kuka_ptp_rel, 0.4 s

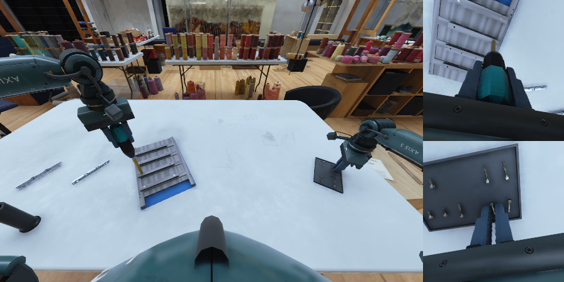R joints 62 66 -69 68 -98 81 -62, 473 -524 15, -1 0 -100, 88 -47 -1, 7. L joints 118 57 -111 106 -75 88 -100, 439 274 202, 0 -1 -100, -56 83 0, 33. Torso joints 319. Base. Head 0 42. Camera 113 0 494, 74 0 -67, 0 -100 0

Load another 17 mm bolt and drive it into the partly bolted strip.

R: PTP_REL {A1 -0.04, A2 -0.17, A3 -0.01, A4 -0.20, A5 -0.07, A6 -0.03, A7 0.49}
R: GRIP(0.1)
L: PTP_REL {A1 -0.90, A2 0.15, A3 -0.28, A4 0.32, A5 -0.74, A6 -0.89, A7 0.13}
L: GRIP(0.2)
